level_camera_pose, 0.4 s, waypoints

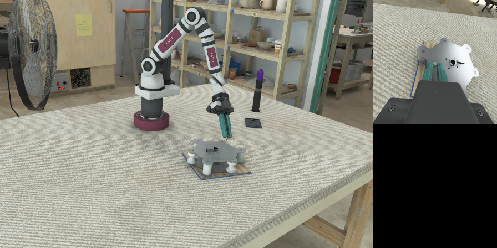R 192 561 1302, 16 69 -71, -91 -18 -38, 11. Camera 1419, 2 37 93, 100 -6 0
R548640576516569429409482462011

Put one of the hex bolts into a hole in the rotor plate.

R538640569514563423402497480007
